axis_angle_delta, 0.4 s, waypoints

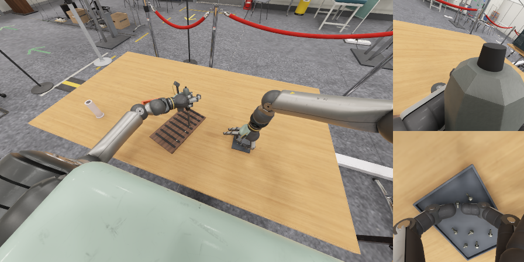R 535 -78 4, -9 10 -99, 46 89 5, 6, tips 0 -13 129, 23 103 129, 0 11 131, -23 102 129. L 654 211 158, 78 -60 -15, -54 -78 32, 0, tips 0 -3 137, 23 33 50, 0 16 77, -23 33 49. Base. Head 20 55. Camera 123 26 635, 54 20 -82, 35 -94 0

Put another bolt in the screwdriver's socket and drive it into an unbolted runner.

right position: 0.0 0.0 0.0; gripper: 0.7; thumb: 0.0 -0.1 0.0; index: 0.0 0.0 0.0; middle: 0.0 0.0 0.0; ring: 0.0 0.0 0.0
left position: 0.0 0.0 0.0; rotation: 0.47 0.88 -0.01 0.4; thumb: 0.0 -1.5 -0.7; index: -0.2 -4.5 -3.0; middle: 0.2 -2.7 -5.6; ring: 0.2 -4.7 -3.0
base: 0.0 0.0 0.0
